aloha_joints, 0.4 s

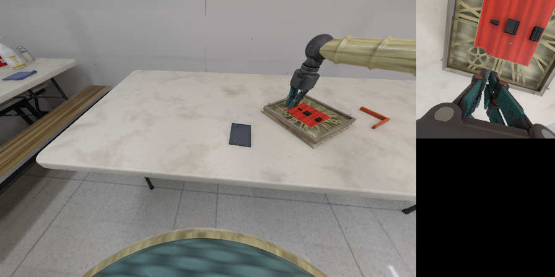R joints 125 47 56 93 -66 -80 -87, 796 -312 872, 2 4 -100, -82 -56 -4, 6. Torso joints 407. Base. Head 6 44. Camera 132 8 1259, 71 8 -70, 11 -99 0
[2.181, 0.821, 0.975, 1.621, -1.159, -1.399, -1.525, 0.06, 0.407, 0.000, 0.000, 0.000, 0.109, 0.775]

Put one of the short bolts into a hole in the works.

[2.164, 0.799, 0.941, 1.607, -1.209, -1.384, -1.550, 0.06, 0.407, 0.000, 0.000, 0.000, 0.109, 0.776]
